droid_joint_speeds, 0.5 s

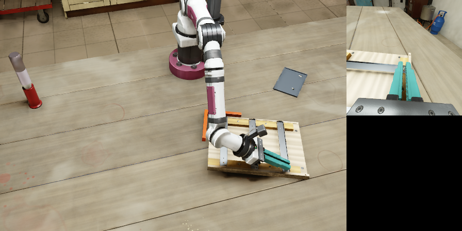R joints 8 73 67 62 72 25, 571 132 802, 33 83 -46, 93 -37 0, 6. Camera 1045 -352 1668, -65 18 -74, 26 97 0

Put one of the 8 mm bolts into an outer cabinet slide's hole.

[0.00, 0.04, -0.03, 0.01, 0.00, -0.01, 0.96]
